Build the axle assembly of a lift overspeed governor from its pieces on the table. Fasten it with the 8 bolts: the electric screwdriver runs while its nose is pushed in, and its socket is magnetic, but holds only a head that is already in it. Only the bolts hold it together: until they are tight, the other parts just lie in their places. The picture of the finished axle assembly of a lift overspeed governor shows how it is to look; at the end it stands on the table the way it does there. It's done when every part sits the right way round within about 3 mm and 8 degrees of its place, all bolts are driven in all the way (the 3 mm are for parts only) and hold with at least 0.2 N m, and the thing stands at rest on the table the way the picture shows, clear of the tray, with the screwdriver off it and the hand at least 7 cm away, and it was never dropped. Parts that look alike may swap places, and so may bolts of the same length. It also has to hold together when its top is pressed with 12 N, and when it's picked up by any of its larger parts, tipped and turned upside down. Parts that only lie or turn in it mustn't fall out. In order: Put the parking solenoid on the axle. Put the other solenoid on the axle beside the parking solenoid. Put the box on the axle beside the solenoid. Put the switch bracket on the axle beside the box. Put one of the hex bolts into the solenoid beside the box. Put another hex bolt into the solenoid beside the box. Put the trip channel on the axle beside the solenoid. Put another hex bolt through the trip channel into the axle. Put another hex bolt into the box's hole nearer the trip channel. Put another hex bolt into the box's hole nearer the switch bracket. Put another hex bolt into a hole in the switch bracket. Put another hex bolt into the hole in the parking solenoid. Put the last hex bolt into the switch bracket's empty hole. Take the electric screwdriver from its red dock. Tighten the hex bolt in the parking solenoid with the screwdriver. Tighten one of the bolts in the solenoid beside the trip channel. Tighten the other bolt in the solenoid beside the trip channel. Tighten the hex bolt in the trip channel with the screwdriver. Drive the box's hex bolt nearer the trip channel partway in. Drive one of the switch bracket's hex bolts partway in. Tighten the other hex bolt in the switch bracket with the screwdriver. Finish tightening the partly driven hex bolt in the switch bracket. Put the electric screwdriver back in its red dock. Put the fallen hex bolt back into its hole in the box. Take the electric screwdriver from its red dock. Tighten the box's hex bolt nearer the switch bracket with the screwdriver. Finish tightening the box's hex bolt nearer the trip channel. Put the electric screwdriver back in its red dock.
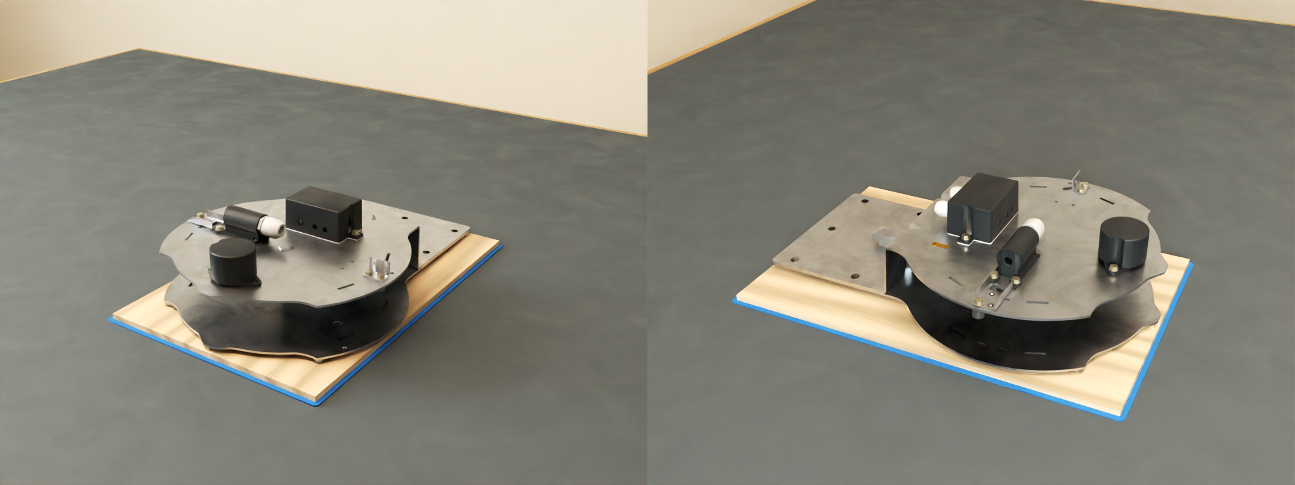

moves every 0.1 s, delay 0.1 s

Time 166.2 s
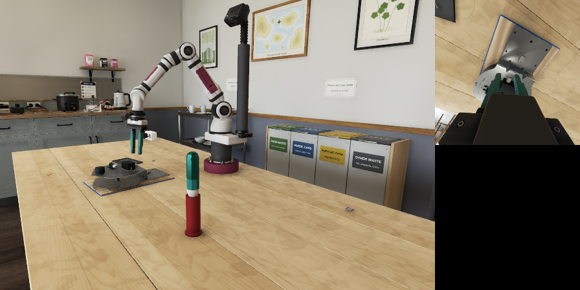C510 R409564546494600494591503459029

R513505552505472498500
R511505551505472498500
R509507551506472498500
R508510551506471499500
R504511551506471501500
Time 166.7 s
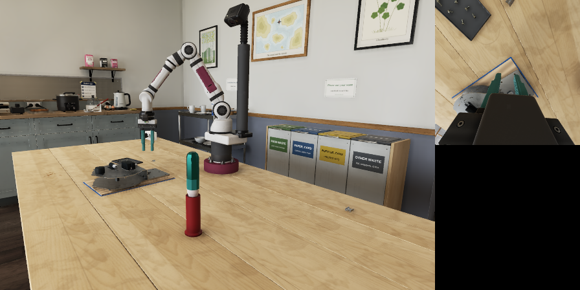C510 R415567571498600499600502509029

R501512551506471502500
R497514551505470502500
R493516551505470502500
R491519549506471502500
R491523545507471502500
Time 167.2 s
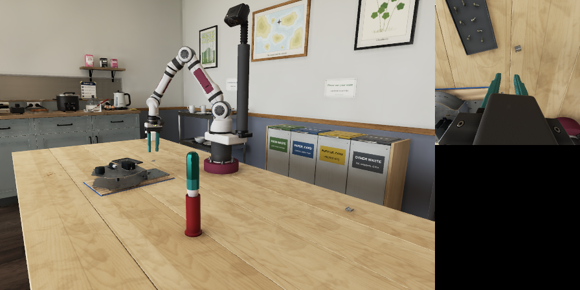C510 R414574597494600503580503559029

R493525535506474502500
R496525522505481501500
R498519511503490501500
R499512504502496501500
R500506502
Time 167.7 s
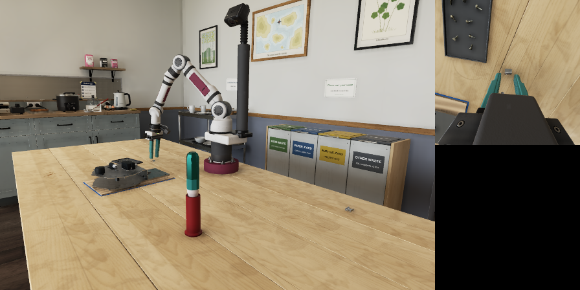C510 R413586610490599506556500583029

hold
R500501500
hold
hold
hold
hold
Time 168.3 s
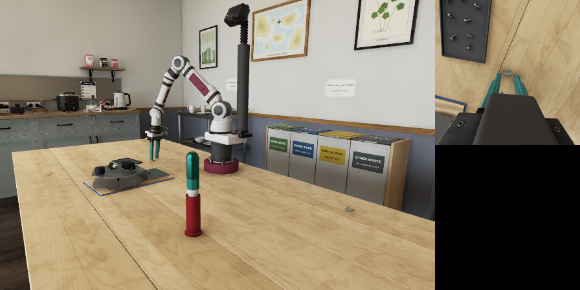C510 R413587610490599507556500583029

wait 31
R499503500
R499506501
R499507501
R499506501
hold
hold
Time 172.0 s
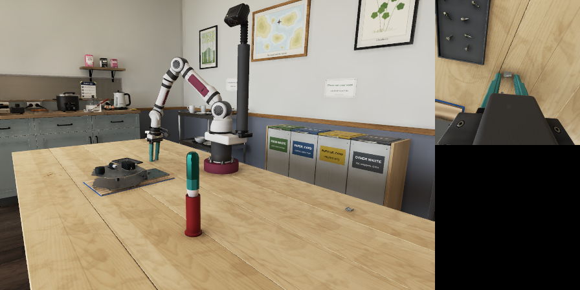C510 R412590610490599507555500583029

R500500500500500500496
hold
R500500500500500500496
hold
R500500500500500500496
